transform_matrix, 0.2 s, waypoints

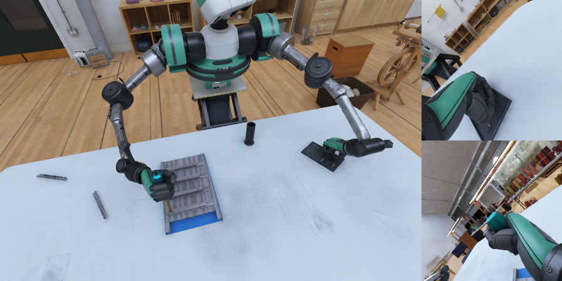R 617 -259 205, 17 98 4, 97 -18 19, 0, tips 36 65 102, 20 36 71, 6 34 71, -9 29 68, -20 28 67. L 510 381 -2, -7 -3 -100, 100 -7 -6, 0, tips 18 -40 106, 19 -53 107, 7 -44 65, -10 -42 57, -22 -41 52. Base. Camera 956 -221 694, -70 12 -71, 21 98 -5
right matrix: -0.192 0.966 0.173 0.617 -0.004 -0.177 0.984 -0.259 0.981 0.188 0.037 0.205; gripper: 0.000; thumb: 0.036 0.065 0.102; index: 0.020 0.036 0.071; middle: 0.006 0.034 0.071; ring: -0.009 0.029 0.068; little: -0.020 0.028 0.067
left matrix: 0.064 0.996 -0.067 0.510 0.997 -0.067 -0.032 0.381 -0.037 -0.065 -0.997 -0.002; gripper: 0.000; thumb: 0.018 -0.040 0.106; index: 0.019 -0.053 0.107; middle: 0.007 -0.044 0.065; ring: -0.010 -0.042 0.057; little: -0.022 -0.041 0.052
base: 0.000 0.000 0.000

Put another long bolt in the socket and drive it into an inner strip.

right matrix: -0.190 0.967 0.172 0.618 -0.018 -0.179 0.984 -0.259 0.982 0.184 0.051 0.199; thumb: 0.034 0.074 0.097; index: 0.022 0.045 0.054; middle: 0.005 0.044 0.055; ring: -0.010 0.040 0.051; little: -0.021 0.040 0.048
left matrix: 0.064 0.996 -0.067 0.510 0.997 -0.066 -0.034 0.381 -0.038 -0.065 -0.997 -0.004; thumb: 0.018 -0.042 0.104; index: 0.020 -0.051 0.106; little: -0.021 -0.041 0.052
